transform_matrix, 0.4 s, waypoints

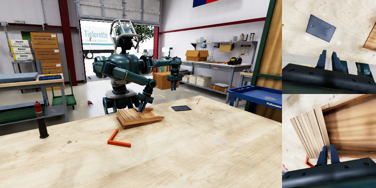R 410 -41 81, -2 -38 -92, 7 92 -38, 11. L 320 328 172, 0 -1 -100, -7 -100 1, 18. Base. Camera 1267 -503 512, -84 46 -30, 48 88 1
right matrix: -0.997 0.071 -0.024 0.410 0.074 0.922 -0.380 -0.041 -0.004 -0.381 -0.924 0.081; gripper: 0.011
left matrix: 0.997 -0.075 -0.003 0.320 -0.075 -0.997 -0.005 0.328 -0.003 0.005 -1.000 0.172; gripper: 0.018
base: 0.000 0.000 0.000

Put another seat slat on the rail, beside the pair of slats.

right matrix: -0.997 0.067 -0.025 0.411 0.072 0.926 -0.371 -0.041 -0.002 -0.372 -0.928 0.072; gripper: 0.009
left matrix: 0.997 -0.073 0.002 0.320 -0.073 -0.997 -0.019 0.328 0.003 0.019 -1.000 0.172
